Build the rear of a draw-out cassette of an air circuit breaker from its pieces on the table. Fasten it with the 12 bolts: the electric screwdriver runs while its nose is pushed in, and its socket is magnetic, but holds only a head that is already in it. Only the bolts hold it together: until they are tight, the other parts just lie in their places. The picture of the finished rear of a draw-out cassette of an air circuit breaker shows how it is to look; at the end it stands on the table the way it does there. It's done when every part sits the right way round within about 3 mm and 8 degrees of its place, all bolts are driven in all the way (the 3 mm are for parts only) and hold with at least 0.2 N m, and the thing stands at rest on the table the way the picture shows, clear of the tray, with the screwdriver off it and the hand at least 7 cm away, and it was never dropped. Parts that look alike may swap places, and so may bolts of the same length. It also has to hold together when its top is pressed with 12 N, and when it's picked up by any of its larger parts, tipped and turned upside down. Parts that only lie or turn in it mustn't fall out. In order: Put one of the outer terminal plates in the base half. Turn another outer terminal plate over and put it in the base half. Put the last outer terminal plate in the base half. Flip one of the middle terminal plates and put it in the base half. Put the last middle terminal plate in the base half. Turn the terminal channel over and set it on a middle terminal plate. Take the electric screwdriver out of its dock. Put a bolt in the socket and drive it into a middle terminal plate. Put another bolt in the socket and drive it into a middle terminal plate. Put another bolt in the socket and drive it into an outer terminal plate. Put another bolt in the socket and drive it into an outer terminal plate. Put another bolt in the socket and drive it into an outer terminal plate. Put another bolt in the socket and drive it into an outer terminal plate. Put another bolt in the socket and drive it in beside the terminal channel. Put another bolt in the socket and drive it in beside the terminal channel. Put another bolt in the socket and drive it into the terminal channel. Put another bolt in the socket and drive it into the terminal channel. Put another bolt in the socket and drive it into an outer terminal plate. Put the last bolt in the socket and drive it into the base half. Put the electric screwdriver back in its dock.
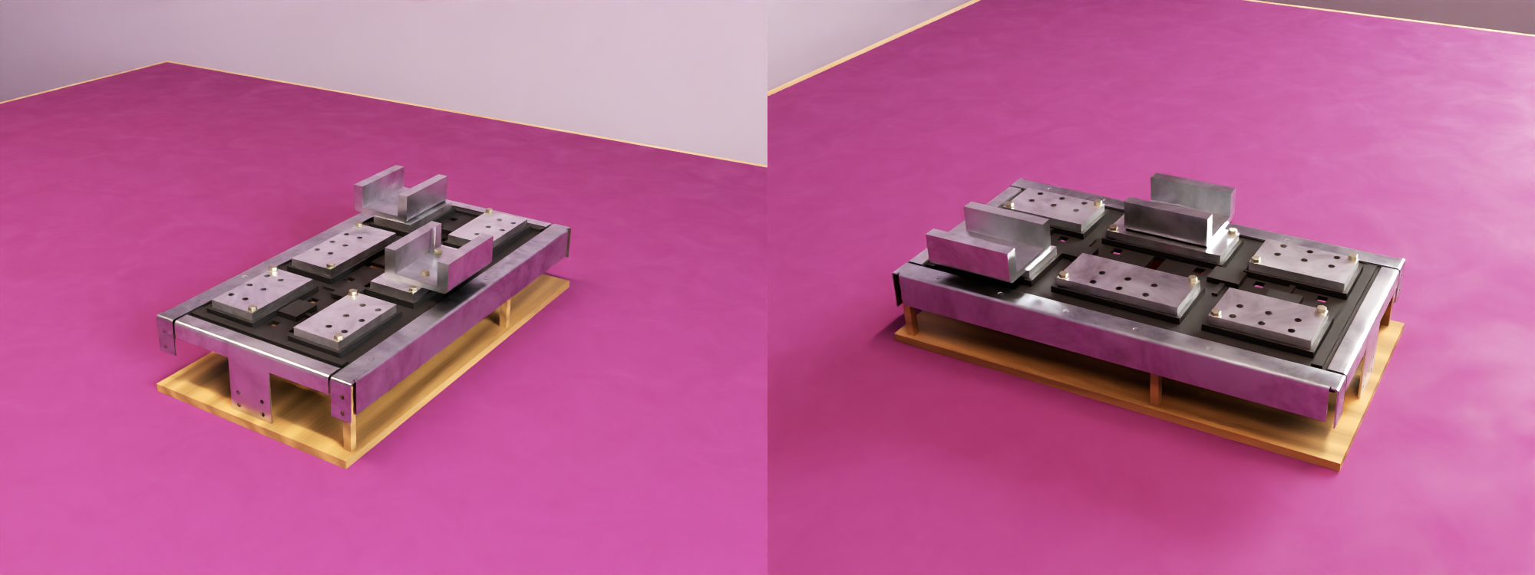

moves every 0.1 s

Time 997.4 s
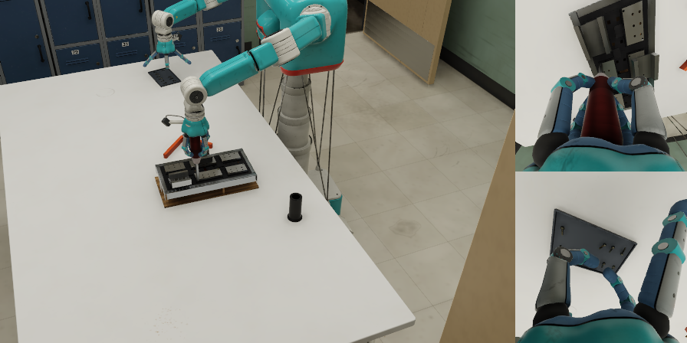C538 R403793819500600500514500401013t500487611i596500609m500513612r404500608e447737876 L453762619498600500427498569026t500521622i520500622m500481622r481500622e517687646

L501506500t502470480i460508466m511529481r528511481
Lt502470480i460508466m511529481r529511481
L501506500t502470480i460508466m511529482r528511482
Lt502470480i460508466m511529481r528511482
Lt502470480i460508466m511529481r528511482
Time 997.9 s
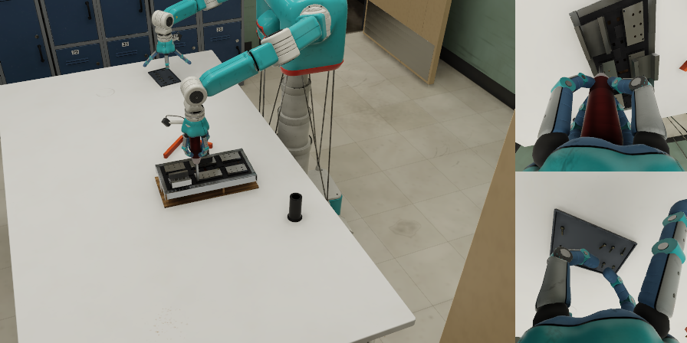C538 R403793819500600500514500401013t500487611i596500609m500513612r404500608e447737876 L453763619498600500427498568026t500521622i520500622m500481622r481500622e517687646

Lt502470480i460508466m511529481r528511482
Lt502470480i460508466m511529481r528511482
Lt502470480i460508466m511529481r528511482
Lt502470480i460508466m511529481r528511482
Lt502470480i460508466m511529481r528511482
Lt502470480i460508466m511529481r528511482
Lt502470480i460508466m511529481r528511482
Lt502470480i460508466m511529481r528511482
Lt502470480i460508466m511529481r528511482
Lt502470480i460508466m511529481r528511482
Lt502470480i460508466m511529481r528511482
Lt502470480i460508466m511529481r528511482
R500499499 Lt502470480i460508466m511529481r528511482
R500501499 Lt502470480i460508466m511529481r528511482
R500504500 Lt502470480i460508466m511529481r528511482
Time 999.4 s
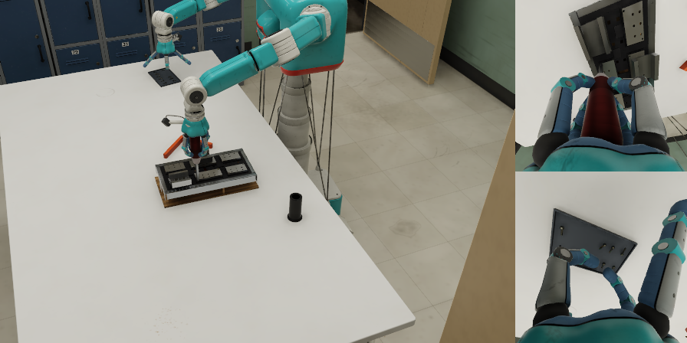C538 R403794819500600500514500401013t500487611i596500609m500513612r404500608e447738876 L453763619498600500427498569026t500521622i520500622m500481622r481500622e517687646

R501508500 Lt502470480i460508466m511529481r528511482
R501512499 Lt502470480i460508466m511529481r528511482
R501515499 Lt502470480i460508466m511529481r528511482
R501516500 Lt502470480i460508466m511529481r528511482
R501515499 Lt502470480i460508466m511529481r528511482
